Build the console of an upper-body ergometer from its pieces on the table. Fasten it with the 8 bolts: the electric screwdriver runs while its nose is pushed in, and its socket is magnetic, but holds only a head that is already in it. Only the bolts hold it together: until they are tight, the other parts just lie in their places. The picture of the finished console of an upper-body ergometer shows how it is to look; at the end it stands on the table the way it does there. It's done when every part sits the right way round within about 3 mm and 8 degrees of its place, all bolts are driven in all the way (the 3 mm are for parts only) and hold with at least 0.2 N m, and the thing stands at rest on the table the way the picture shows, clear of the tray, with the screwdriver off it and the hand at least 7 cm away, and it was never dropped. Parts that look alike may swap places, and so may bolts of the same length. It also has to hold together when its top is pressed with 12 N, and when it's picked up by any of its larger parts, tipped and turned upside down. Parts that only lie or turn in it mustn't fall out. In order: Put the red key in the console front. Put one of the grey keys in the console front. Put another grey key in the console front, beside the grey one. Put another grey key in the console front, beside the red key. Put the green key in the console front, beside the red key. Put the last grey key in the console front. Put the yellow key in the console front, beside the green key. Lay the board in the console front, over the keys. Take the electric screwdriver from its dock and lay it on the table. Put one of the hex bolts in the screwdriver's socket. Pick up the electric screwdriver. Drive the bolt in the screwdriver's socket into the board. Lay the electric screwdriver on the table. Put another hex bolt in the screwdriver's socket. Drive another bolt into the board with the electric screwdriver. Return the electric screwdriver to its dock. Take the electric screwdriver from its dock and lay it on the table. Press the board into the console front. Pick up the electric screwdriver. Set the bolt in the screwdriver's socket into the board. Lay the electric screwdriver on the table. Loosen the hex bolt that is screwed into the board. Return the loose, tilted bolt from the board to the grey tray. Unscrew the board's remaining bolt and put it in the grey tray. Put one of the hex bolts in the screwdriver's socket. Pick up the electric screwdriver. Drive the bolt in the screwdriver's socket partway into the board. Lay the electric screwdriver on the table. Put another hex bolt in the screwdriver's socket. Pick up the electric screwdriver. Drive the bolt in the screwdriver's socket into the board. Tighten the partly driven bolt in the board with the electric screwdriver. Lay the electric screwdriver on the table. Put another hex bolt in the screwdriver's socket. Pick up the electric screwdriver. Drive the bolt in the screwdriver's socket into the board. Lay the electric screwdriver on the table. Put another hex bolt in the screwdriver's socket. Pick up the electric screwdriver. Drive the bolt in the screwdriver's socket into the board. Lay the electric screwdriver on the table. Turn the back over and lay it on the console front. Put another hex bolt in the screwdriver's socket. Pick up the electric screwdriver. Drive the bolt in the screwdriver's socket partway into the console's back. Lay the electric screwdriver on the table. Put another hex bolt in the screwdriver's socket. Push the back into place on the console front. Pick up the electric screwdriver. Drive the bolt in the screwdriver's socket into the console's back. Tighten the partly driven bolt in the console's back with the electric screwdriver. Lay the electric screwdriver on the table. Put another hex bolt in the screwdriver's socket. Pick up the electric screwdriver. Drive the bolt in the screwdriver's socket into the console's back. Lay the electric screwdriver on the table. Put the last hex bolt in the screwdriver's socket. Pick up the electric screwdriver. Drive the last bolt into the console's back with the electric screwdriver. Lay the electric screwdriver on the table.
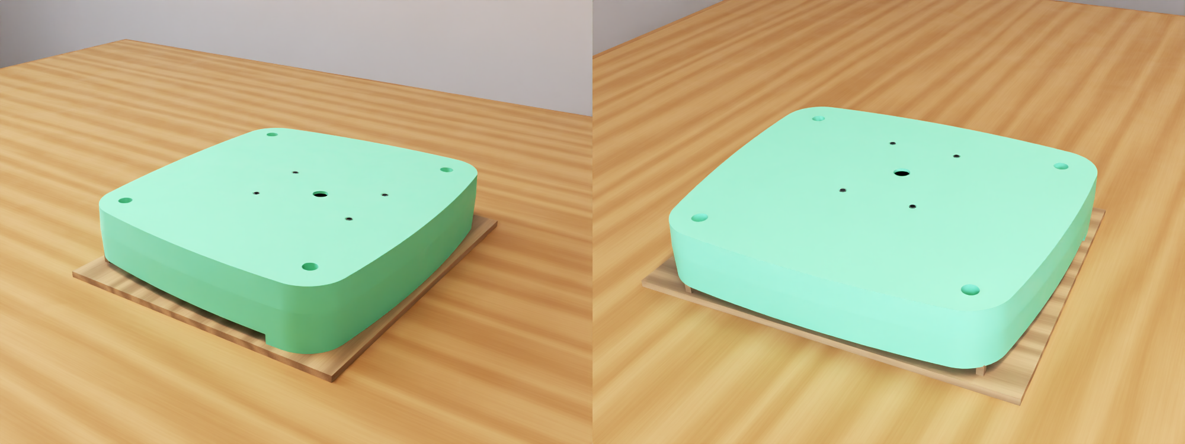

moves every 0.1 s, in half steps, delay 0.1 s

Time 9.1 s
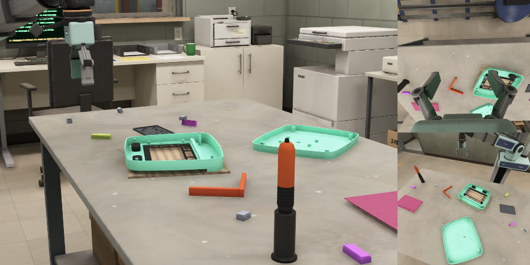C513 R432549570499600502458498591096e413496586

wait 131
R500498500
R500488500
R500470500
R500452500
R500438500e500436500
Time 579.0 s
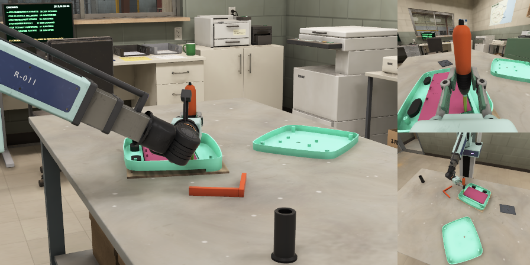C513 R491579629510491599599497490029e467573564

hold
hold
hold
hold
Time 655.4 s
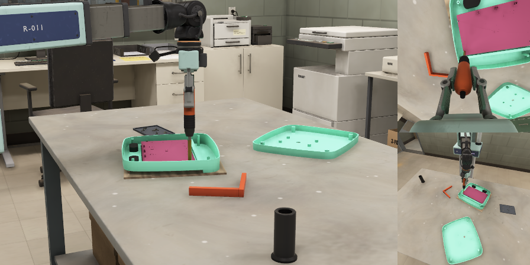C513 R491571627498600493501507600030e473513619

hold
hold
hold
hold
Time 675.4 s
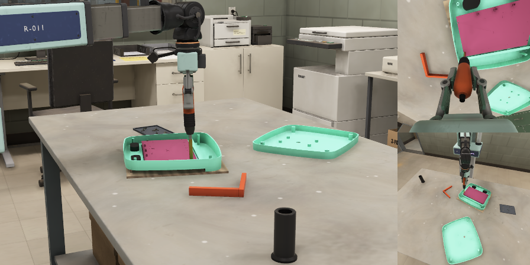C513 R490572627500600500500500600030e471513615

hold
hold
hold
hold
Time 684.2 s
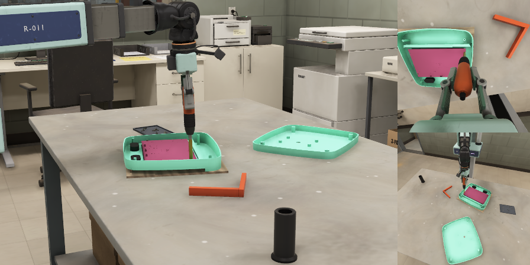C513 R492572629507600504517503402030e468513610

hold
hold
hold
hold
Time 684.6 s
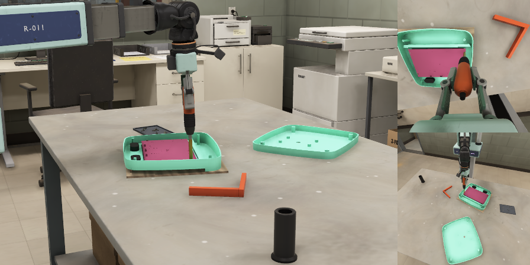C513 R492571629507600504517503402030e468513610

R500502504
hold
hold
hold
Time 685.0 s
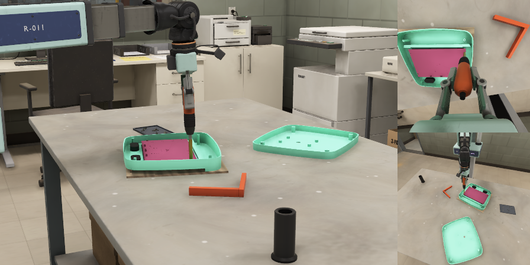C513 R492571629507600505517504402029e468513610

hold
hold
hold
hold
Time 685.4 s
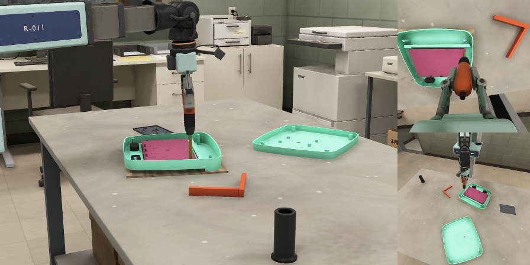C513 R492571629507600505517504402030e468513610

hold
hold
hold
hold
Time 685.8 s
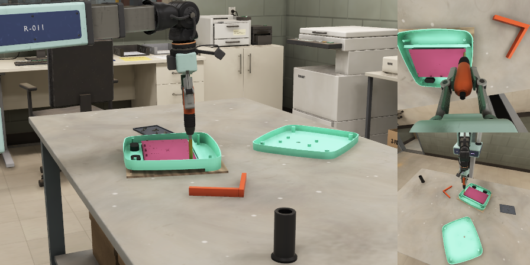C513 R492571629507600505517503402030e468513610

hold
hold
hold
hold
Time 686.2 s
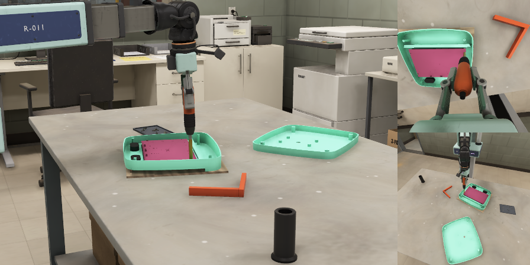C513 R492571629507600505517503402030e468513610

hold
hold
hold
hold
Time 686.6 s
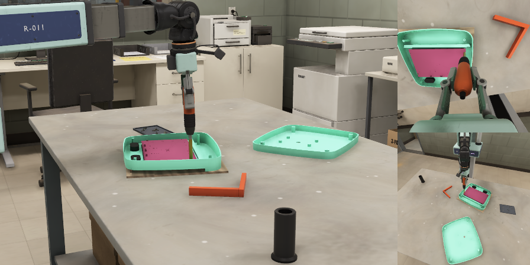C513 R492571629507600505517504402029e468513610

hold
hold
R500506504
R500504504
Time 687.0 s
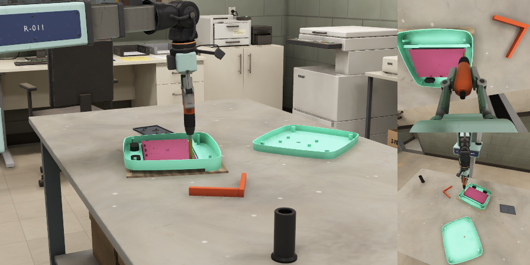C513 R492571629507600505517503402030e468513610

R498504507503502501515
R498504507503502503506
R500504504
R503500501501500502500
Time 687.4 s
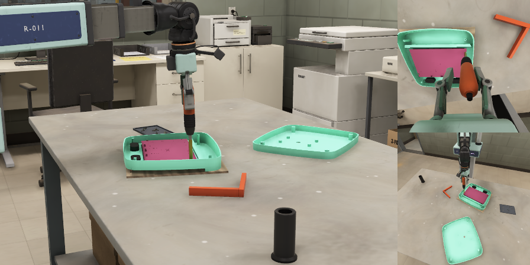C513 R491572630507600506517504402044e468513610

R502500499
hold
R499500503500500500510
hold
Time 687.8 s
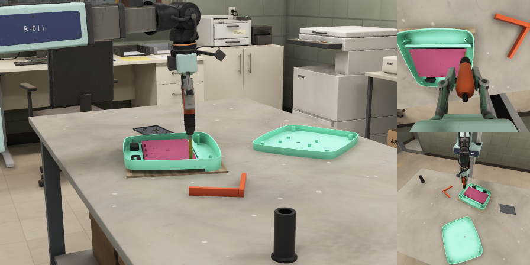C513 R492572629506600505517504402036e469514610

hold
hold
R500500500502500499514
hold
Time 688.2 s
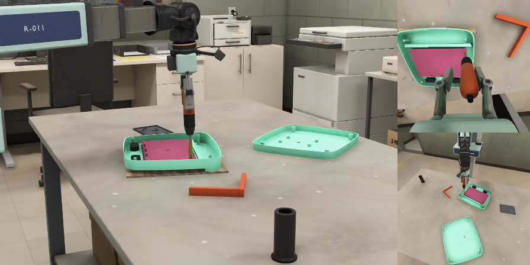C513 R491572630506600505517504402046e468514610

hold
hold
R502500499500502500512
hold
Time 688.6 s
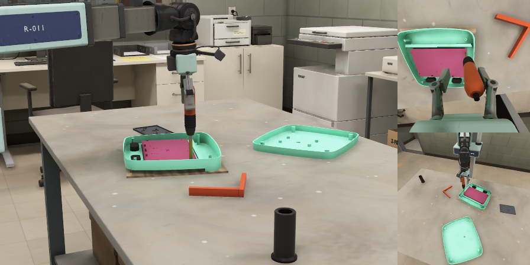C513 R491572630506600506517505402060e468514610

hold
hold
hold
hold
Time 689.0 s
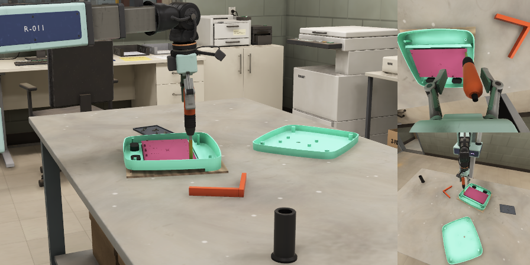C513 R492572630506600506516505401072e468514610

hold
hold
hold
hold
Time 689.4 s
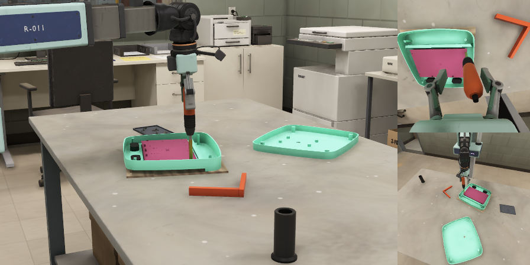C513 R492572630506600506516505401072e468514610

hold
hold
hold
hold
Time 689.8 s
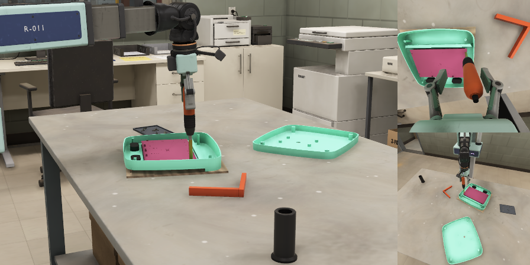C513 R492572630506600506516505401072e468514610

hold
hold
hold
hold
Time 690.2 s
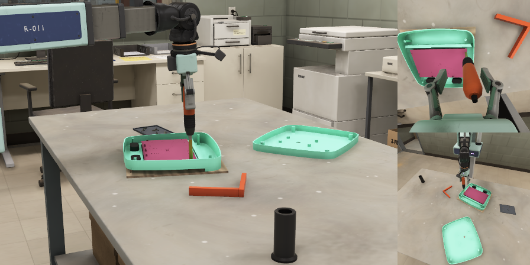C513 R492572630506600506516505401072e468514610

hold
hold
hold
hold
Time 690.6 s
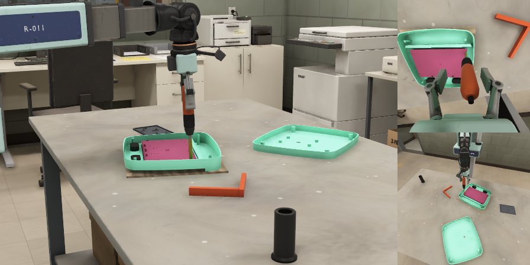C513 R492572630506600506516505401072e468514610

hold
hold
hold
hold
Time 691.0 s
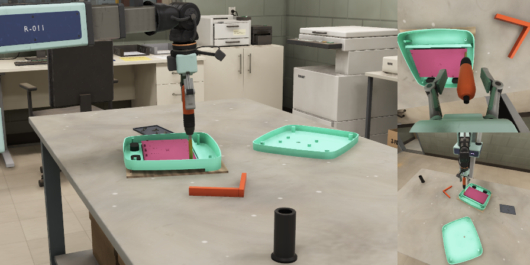C513 R492572630506600506516505401072e468514610

hold
hold
hold
hold
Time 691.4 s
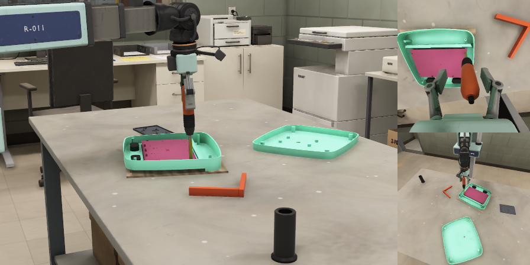C513 R492572630506600506516505401072e468514610

hold
hold
hold
hold
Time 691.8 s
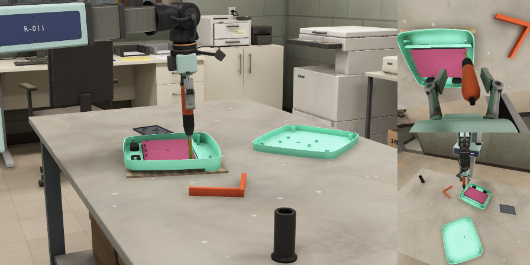C513 R492572630506600506516505401072e468514610

hold
hold
hold
hold
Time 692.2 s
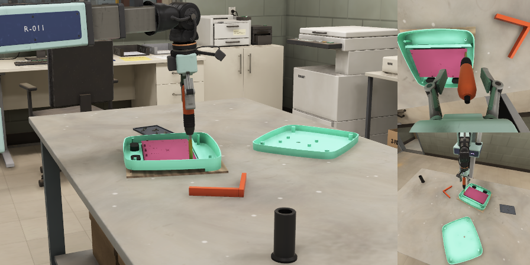C513 R492572630506600506516505401072e468514610

hold
hold
hold
hold
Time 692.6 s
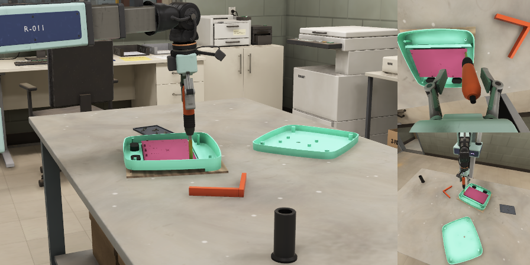C513 R492572630506600506516505401072e468514610

hold
hold
hold
hold
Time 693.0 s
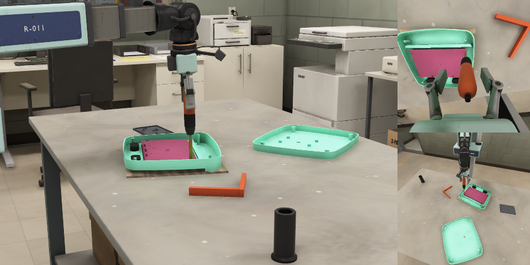C513 R492572630506600506516505401072e468514610

hold
hold
R498486501
R499470503
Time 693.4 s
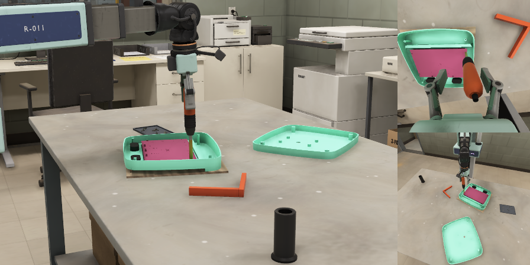C513 R492572630506600506516505401072e468514610

R499448503
R499432503
R498420501
R500416500500500500497
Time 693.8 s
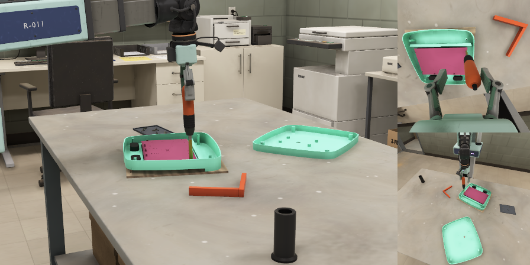C513 R491564630506600506516505401072e468507610

R501428502497506493500
R500448504493516481493
R495472510486528469500
R492488514482536460495
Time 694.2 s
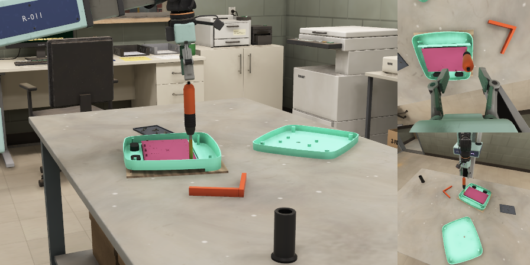C513 R492552630510599504513503401063e466497611

R491496516480542454500
R491498516480544450494
R489496517480544448500
R489496517480544448496
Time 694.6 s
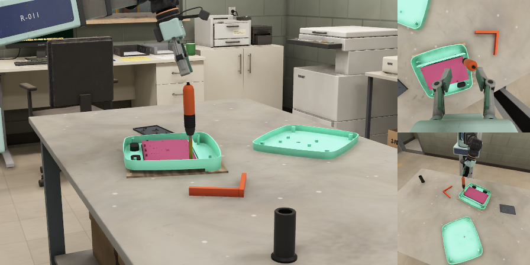C513 R491550632534593488489491401051e453499621

R489496517478544450500
R489498517478544450494
R488496518478544450500
R486496518480544448495
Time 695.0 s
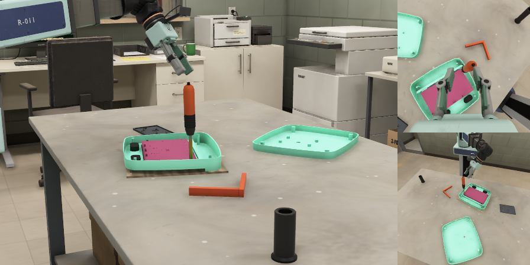C513 R490549634553577465459487410041e443506634

R485496517480544448500
R487498516480544450497
R488510513481540456500
R491524514483536462500
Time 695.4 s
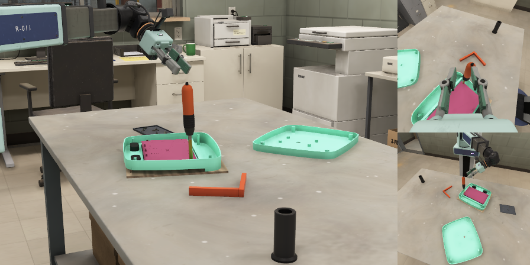C513 R488548635561553441434493425033e438517649

R492544512486530469500
R495564508491522476500
R496586506493514483500
R500606500496508491503
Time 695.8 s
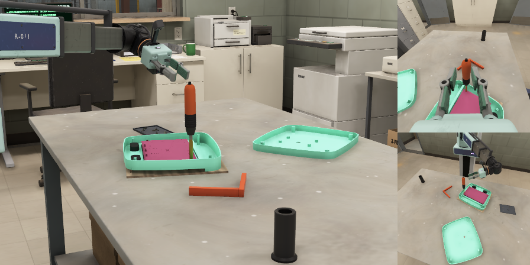C513 R486554637557535425420502440032e439531660

R502620499499504496503
R502628499500502500503
R500626500500500500494
R498622501
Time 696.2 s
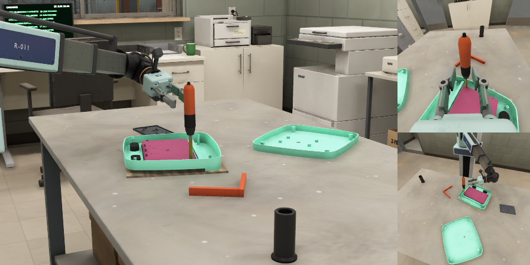C513 R486573637556530423418504443035e440550662

R499602503
R501578502
R501546502
R500522500
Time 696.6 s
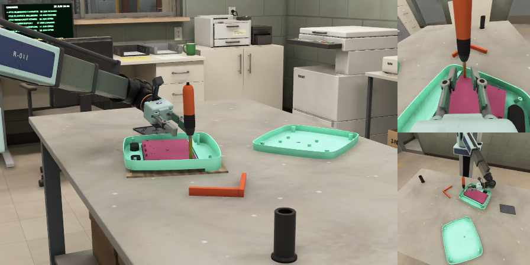C513 R486591637556530423418505443030e440566662

hold
hold
hold
R500500500
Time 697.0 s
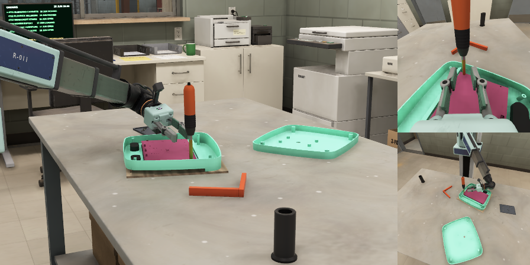C513 R486594637556530423418504443030e440569663

hold
hold
hold
hold
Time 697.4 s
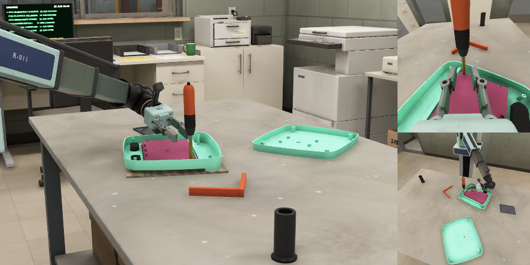C513 R486594637556530423418504443030e440569663

hold
hold
hold
hold
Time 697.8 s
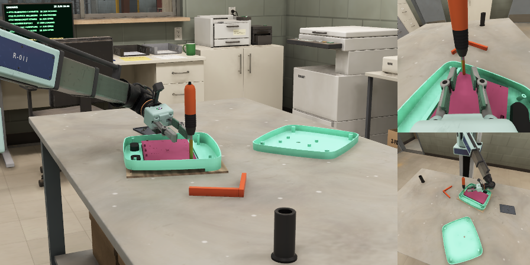C513 R486594637556530423418504443030e440569663

hold
hold
hold
hold
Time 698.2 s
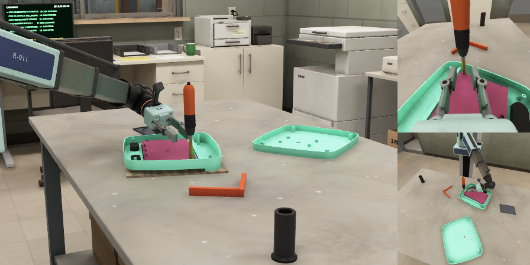C513 R486594637556530423418504443030e440569663

hold
hold
hold
hold
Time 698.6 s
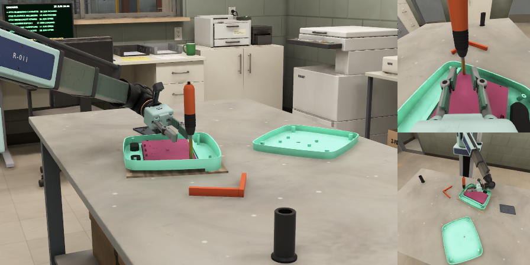C513 R486594637556530423418504443030e440569663

hold
hold
hold
hold
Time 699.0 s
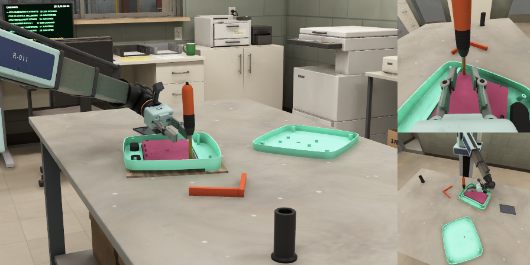C513 R486594637556530423418504443030e440569663

hold
hold
hold
hold
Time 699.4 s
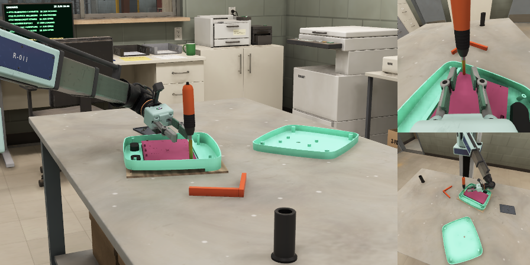C513 R486594637556530423418504443030e440569663

hold
hold
hold
hold
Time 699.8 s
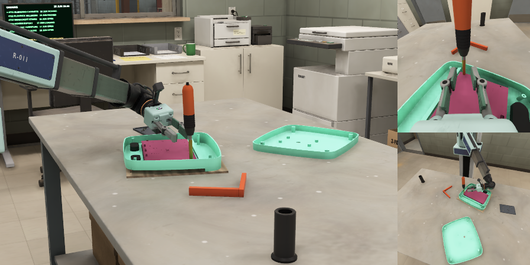C513 R486594637556530423418504443030e440569663

hold
hold
hold
hold
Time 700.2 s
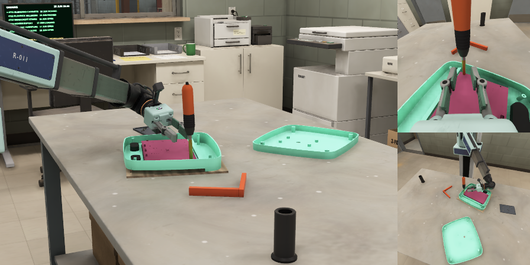C513 R486594637556530423418504443030e440569663

hold
hold
hold
hold
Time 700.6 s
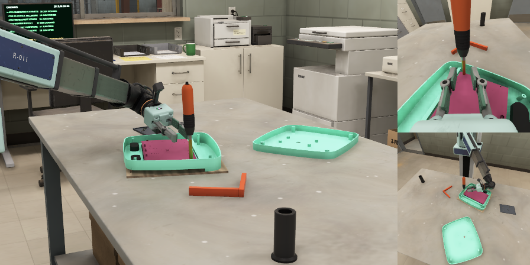C513 R486594637556530423418504443030e440569663

hold
hold
hold
hold
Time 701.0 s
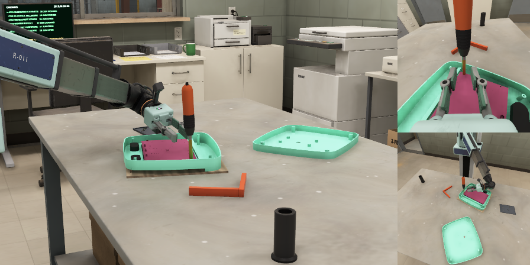C513 R486594637556530423418504443030e440569663

hold
hold
hold
hold
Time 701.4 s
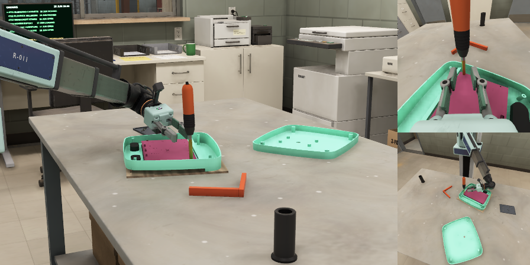C513 R486594637556530423418504443030e440569663

hold
hold
hold
hold
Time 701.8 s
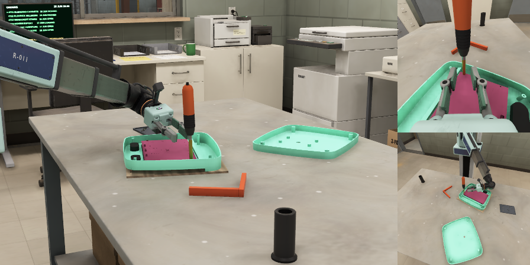C513 R486594637556530423418504443030e440569663

hold
hold
hold
hold
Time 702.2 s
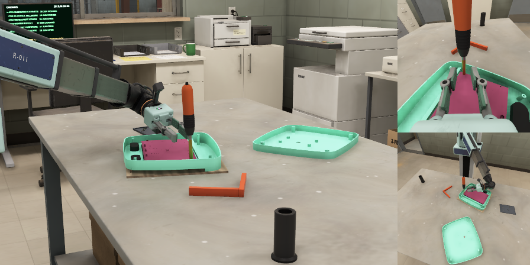C513 R486594637556530423418504443030e440569663

hold
hold
R501500497500500500496
R507504491501502502500
